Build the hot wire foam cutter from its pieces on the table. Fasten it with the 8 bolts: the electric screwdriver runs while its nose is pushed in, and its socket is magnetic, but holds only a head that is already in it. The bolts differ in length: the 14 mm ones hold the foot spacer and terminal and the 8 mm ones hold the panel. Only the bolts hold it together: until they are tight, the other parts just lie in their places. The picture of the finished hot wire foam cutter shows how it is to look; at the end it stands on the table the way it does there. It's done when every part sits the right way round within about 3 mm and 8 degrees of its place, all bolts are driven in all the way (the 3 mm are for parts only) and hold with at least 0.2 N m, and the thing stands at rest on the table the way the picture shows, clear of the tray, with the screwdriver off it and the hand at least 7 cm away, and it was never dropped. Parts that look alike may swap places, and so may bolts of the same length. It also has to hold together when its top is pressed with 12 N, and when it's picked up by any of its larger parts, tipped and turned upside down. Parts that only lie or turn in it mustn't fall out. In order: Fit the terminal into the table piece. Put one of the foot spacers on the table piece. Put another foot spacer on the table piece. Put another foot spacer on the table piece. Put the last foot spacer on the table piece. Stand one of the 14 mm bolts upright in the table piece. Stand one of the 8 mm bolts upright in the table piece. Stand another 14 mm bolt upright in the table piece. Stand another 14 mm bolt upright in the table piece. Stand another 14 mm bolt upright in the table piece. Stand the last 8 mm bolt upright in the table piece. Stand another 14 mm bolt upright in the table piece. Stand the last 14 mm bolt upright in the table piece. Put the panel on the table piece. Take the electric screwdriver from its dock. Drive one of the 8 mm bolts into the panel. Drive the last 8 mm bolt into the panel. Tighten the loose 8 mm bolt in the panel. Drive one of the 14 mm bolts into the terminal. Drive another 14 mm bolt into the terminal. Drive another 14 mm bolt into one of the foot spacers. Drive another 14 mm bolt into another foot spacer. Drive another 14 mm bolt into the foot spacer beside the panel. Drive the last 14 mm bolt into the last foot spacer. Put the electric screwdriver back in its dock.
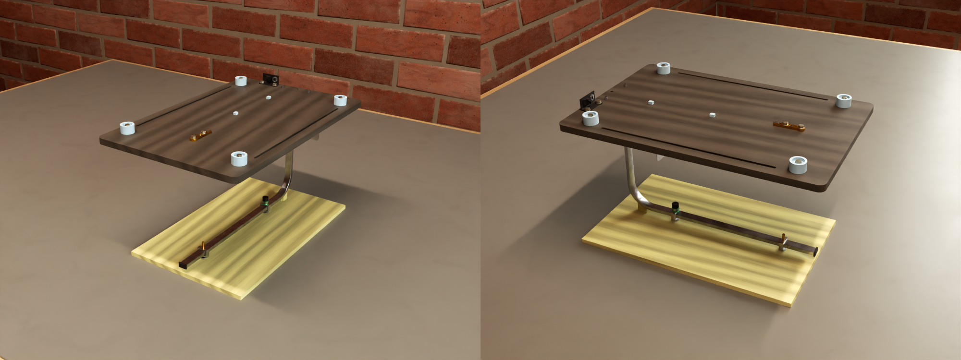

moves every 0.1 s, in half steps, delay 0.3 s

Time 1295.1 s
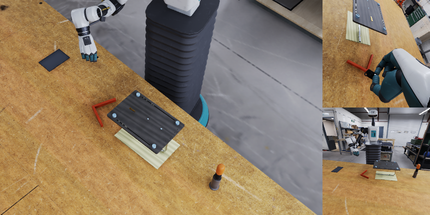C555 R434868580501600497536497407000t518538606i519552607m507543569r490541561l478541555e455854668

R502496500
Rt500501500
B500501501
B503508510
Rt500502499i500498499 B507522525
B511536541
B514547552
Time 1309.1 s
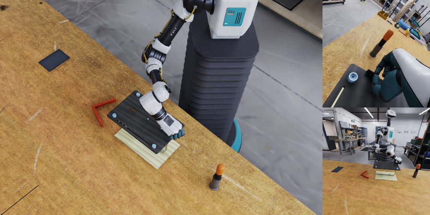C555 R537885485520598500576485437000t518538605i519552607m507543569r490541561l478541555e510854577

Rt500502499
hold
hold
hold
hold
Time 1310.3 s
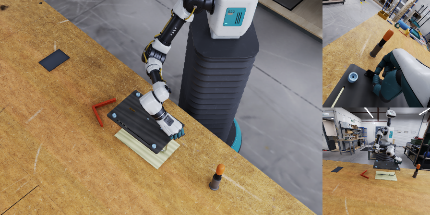C555 R537885485520598500576485437000t517538606i519552607m507543569r490541561l478541555e510854577

hold
hold
hold
hold
hold
hold
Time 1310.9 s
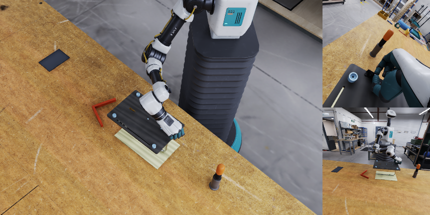C555 R537885485520598500576485437000t518538606i519552607m507543569r490541561l478541555e510854577

hold
hold
hold
hold
hold
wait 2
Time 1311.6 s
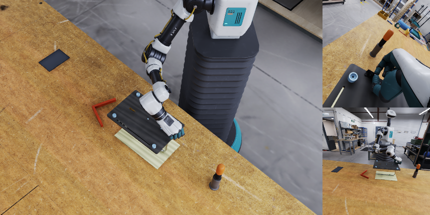C555 R537885485520598500576485437000t517538606i519552607m507543569r490541561l478541555e510854577

hold
hold
hold
hold
hold
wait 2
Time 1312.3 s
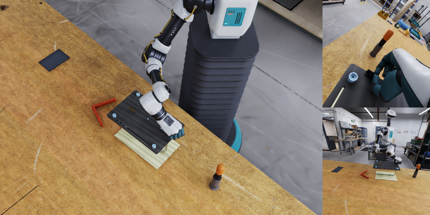C555 R537885485520598500576485437000t517538606i519552607m507543569r490541561l478541555e510854577

hold
hold
Rt500502500
hold
hold
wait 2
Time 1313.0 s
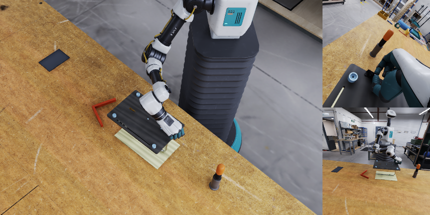C555 R537885485520598500576485437000t517538606i519552607m507543569r490541561l478541555e510854577

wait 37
Rt501502499i500499500
hold
Rt500501500
Rt500499500i500500499
Rt500497500i500503499
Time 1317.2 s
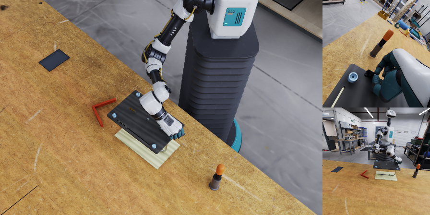C555 R537885485520598500576485437000t517538606i519552608m507543569r490541561l478541555e510854577

Rt500495501i500505500
Rt500492501i499510500m500500502r500500502l500500502
Rt500493501i499507500l500499503
Rt500494501i499504500m500500504
Rt500495501m499500504r500500502l501499503
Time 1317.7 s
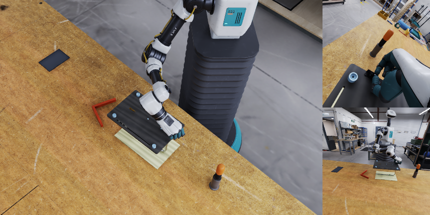C555 R537885485520598500576485437000t518535606i519555607m507543569r490541561l478541555e510854577

Rl500500501
R502500502r500500502l500500501
R502502502t500498500l500500501
Rt500499500r500499502
hold
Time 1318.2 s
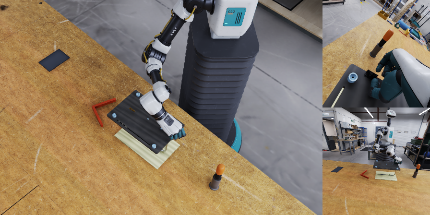C555 R537884485520598500576485437009t518528606i518562608m506543574r490541564l478539559e510854577

Rt500500501
R502500502
R502498502t500500501
R502496502t500500501
R502494502t500500501
R502492500t500500501
R502488500
R502482502t500503500
R502476502
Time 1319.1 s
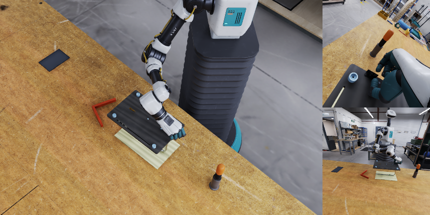C555 R537884485520598500576485437008t517529606i518562608m506543574r490540566l478539560e510854577

R500470498
R497466492
R497474494
R500486498
hold
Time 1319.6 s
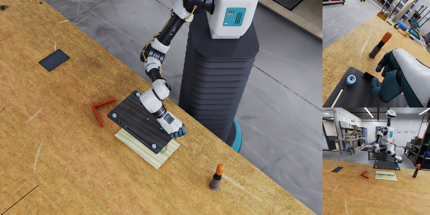C555 R537880485520598500576485437006t517532607i518562608m506543574r490540566l478539560e508853576

hold
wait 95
R504492500
R506480499502502498500
R510470495503504492500
R517476490506508483500
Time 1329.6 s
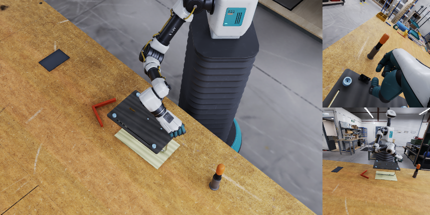C555 R536877484520598500576485437005t517532607i518562608m506543574r490540566l478539560e507851575

R523490486507510475500
R528502481511512469500
R526506479511514469500
R524506483509514475500
R521504488506510479500
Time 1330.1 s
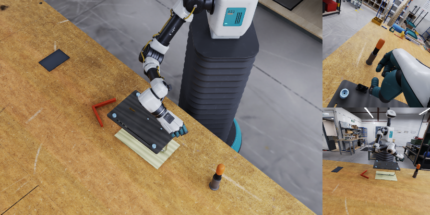C555 R540873482532595503570478432005t517532607i518562608m506543574r490540566l478539560e507851573

R517502492504508483500
R512502495505506487500
hold
hold
hold
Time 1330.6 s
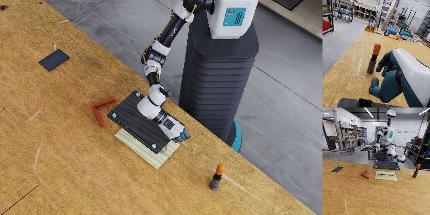C555 R545875478551586506558470424005t517532607i518562608m506543574r490540566l478539560e510852571

R502496502
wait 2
B501503498
B502508493
B504515486
B507523480
B510531474
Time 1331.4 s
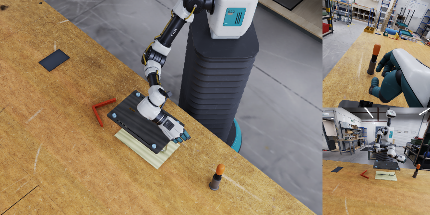C555 R545875478553585506557470423005t517532607i518562608m506543574r490540566l478539560e510852571

B512538467
B513543462
B515548458
B517554453
B519559448
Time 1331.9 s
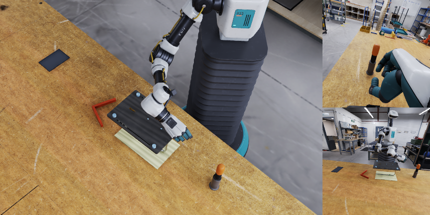C555 R549875479553585501550470419005t517532607i518562608m506543574r490540566l478539560e522852575

B521561445
B522564443
B522567441
B523569439
B523568440
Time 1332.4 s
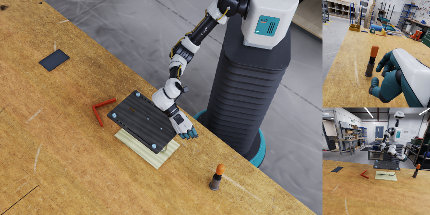C555 R557875481552585492535470411005t517532607i518562608m506543574r490540566l478539560e547852580

B523569440
B522567441
B522564442
B521562445
B519558449
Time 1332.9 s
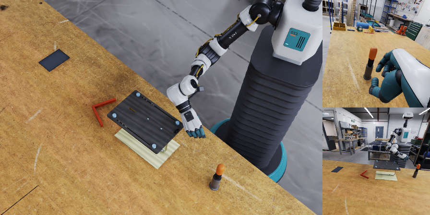C555 R567875480549585480514470406005t517532607i518562608m506543574r490540566l478539560e579852579

B517553453
B516549457
B513543463
B511537468
B509530473
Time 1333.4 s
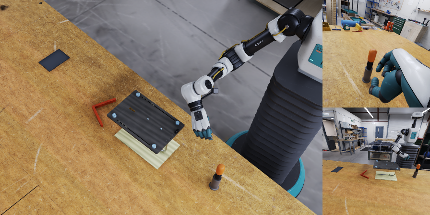C555 R575875478544585471495470405005t517532607i518562608m506543574r490540566l478539560e607852572

B507523479
B505516486
B503509492
hold
hold
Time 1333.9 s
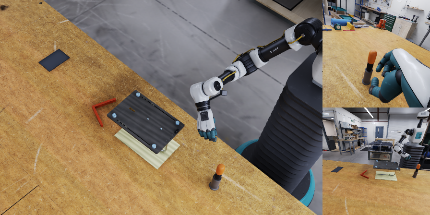C555 R580875476540585466484470406005t517532607i518562608m506543574r490540566l478539560e622852566

hold
hold
hold
hold
hold
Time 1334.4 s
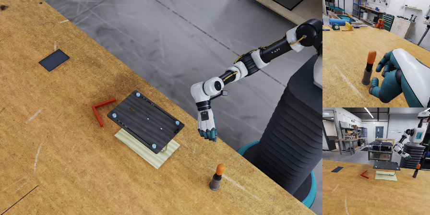C555 R579875476540585466483470406005t517532607i518562608m506543574r490540566l478539560e624852565

hold
hold
hold
hold
hold
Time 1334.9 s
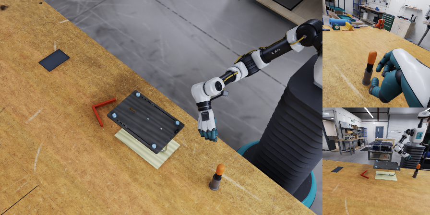C555 R580875476540585466483470406005t517532607i518562608m506543574r490540566l478539560e624852565

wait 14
R502490498500502498500
R501468492495504490500
R499448486492508483500
R496440482489512475500
R494446479487516471500
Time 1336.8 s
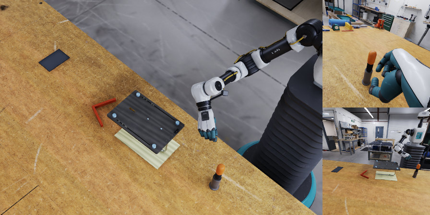C555 R580874475541584465482470406005t517532607i518562608m506543574r490540566l478539560e624852565

R491454475484516467500
R493464475484516467500
R495474474486516467500
R495482472486518467500
R495490472486518467500
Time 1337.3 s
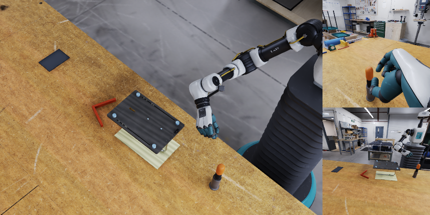C555 R578861470554569451464467413005t517532607i518562608m506543574r490540566l478539560e620849565

R495498472489516469500
R497506472489516469500
R497514472488516467500
R497522474488518467500
R497528474490518467500
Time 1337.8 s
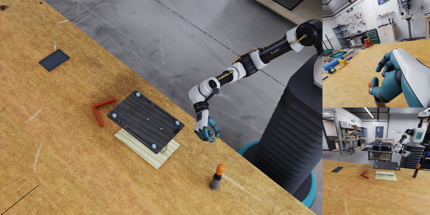C555 R577858463562546437443471423005t517532607i518562608m506543574r490540566l478539560e622850563

R497536474491518469500
R497542474491516469500
R497552474491516469500
R497556474491516469500
R500554480493514473500
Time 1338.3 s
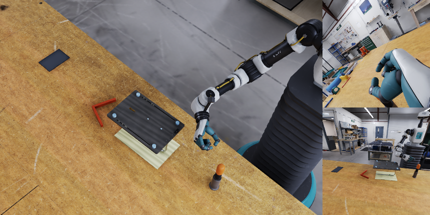C555 R575865456562521424426483435005t517532607i518562608m506543574r490540566l478539560e626854558

R500546484496512478500
R501538488497508486500
R501532492497506490500
hold
R502504498
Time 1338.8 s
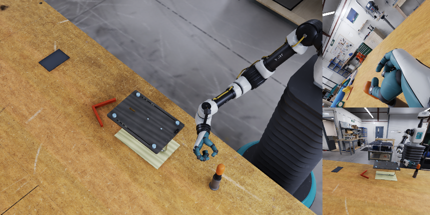C555 R574878450555502417417498445005t517532607i518562608m506543574r490540566l478539560e630856550

R502496500
hold
hold
hold
Rt509504502i500502500m500501503
Rt528516502i500508499m500504510r499502507l500500502
